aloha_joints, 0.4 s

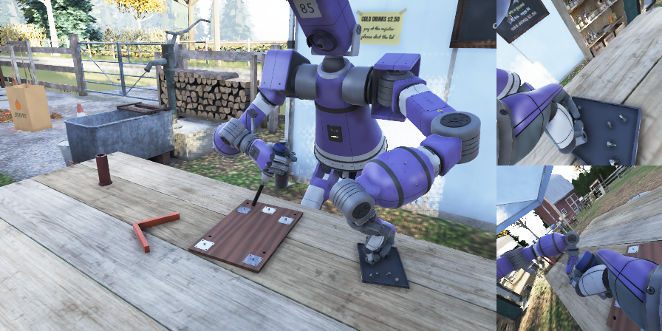R joints 50 35 -26 124 89 -60 43, 375 23 167, -52 79 -32, 85 51 -11, 0, tips 35 64 102, 20 38 68, 5 37 67, -9 34 62. L joints 107 43 -99 79 97 -107 -159, 444 287 -3, -5 2 -100, 95 -30 -5, 0, tips 18 -36 105, 19 -58 106, 6 -43 72, -10 -41 64. Torso joints 352. Base. Camera 1186 430 498, -77 -54 -35, -58 82 0
[1.876, 0.744, -1.727, 1.378, 1.688, -1.870, -2.779, 0.00, 0.018, -0.036, 0.105, 0.019, -0.058, 0.106, 0.006, -0.043, 0.072, -0.010, -0.041, 0.064, 0.866, 0.612, -0.461, 2.162, 1.549, -1.049, 0.751, 0.00, 0.035, 0.064, 0.102, 0.020, 0.038, 0.068, 0.005, 0.037, 0.067, -0.009, 0.034, 0.062, 0.352, 0.000, 0.000, 0.000]

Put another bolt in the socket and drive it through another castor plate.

[1.872, 0.743, -1.728, 1.375, 1.687, -1.868, -2.780, 0.00, 0.018, -0.038, 0.105, 0.019, -0.056, 0.106, 0.006, -0.043, 0.068, -0.010, -0.041, 0.060, 0.871, 0.614, -0.463, 2.165, 1.544, -1.052, 0.756, 0.00, 0.035, 0.066, 0.102, 0.022, 0.045, 0.058, 0.005, 0.044, 0.057, -0.010, 0.044, 0.054, 0.352, 0.000, 0.000, 0.000]
